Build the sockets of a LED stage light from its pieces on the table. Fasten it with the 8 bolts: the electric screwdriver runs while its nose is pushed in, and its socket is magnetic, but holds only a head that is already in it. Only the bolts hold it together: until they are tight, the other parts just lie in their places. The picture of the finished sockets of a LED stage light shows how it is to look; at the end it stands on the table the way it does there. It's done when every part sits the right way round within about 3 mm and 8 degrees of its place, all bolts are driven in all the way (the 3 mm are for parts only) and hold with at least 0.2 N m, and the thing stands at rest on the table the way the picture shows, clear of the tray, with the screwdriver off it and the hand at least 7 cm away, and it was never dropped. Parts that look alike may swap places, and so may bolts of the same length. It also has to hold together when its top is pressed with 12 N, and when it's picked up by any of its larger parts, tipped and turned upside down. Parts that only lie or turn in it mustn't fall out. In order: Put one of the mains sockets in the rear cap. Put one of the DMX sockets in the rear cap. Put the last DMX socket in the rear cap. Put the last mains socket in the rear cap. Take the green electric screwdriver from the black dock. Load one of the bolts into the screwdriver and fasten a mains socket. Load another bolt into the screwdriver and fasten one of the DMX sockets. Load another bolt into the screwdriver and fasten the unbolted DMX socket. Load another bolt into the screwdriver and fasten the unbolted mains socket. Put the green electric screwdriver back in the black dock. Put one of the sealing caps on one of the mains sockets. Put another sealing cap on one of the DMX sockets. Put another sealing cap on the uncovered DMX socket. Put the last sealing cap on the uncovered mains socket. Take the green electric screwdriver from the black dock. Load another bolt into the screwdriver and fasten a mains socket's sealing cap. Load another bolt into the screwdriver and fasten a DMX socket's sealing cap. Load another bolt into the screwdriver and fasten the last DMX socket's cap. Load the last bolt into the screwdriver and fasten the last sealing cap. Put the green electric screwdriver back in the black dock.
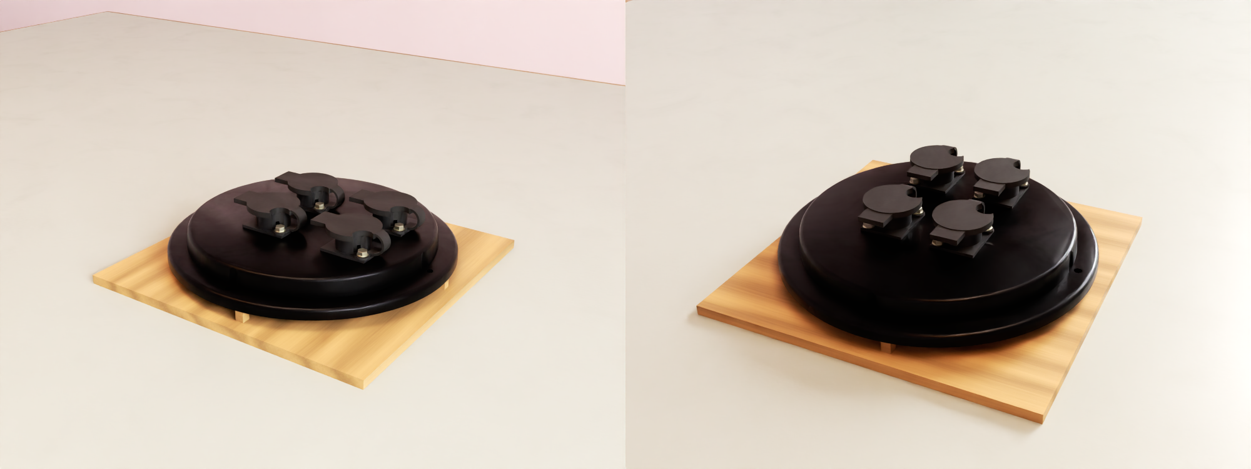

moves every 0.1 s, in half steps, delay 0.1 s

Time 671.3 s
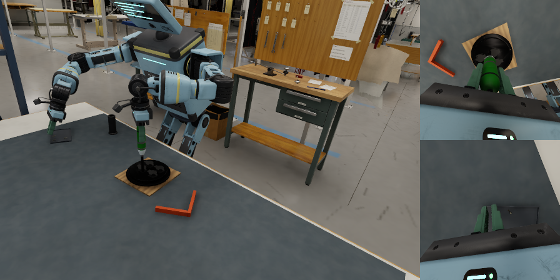C528 R313664543470592476439501579009e321595630 L442627481500600500462500593033e516575500

hold
hold
L500508500
hold
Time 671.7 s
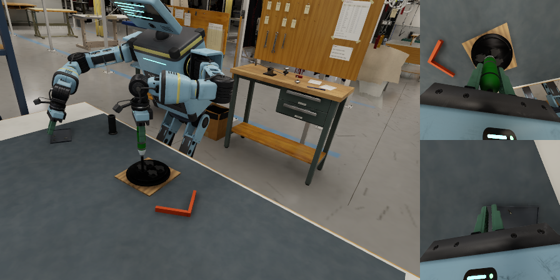C528 R313664543470592476439501579009e321595630 L442627481500600500462500593033e516575500

hold
hold
hold
hold
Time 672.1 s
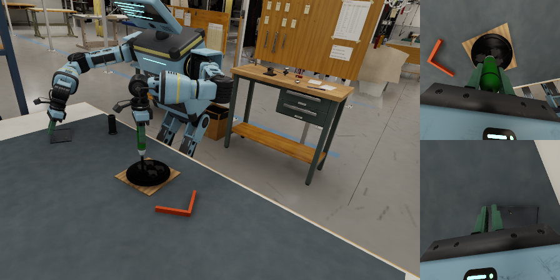C528 R313664543470592476439501579009e321595630 L442627481500600500462500592033e516575500

hold
hold
hold
hold
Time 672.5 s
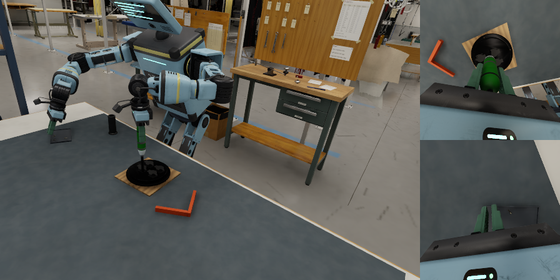C528 R313664543470592476439501579009e321595630 L442627481501600500462500593033e516575500

hold
hold
hold
hold
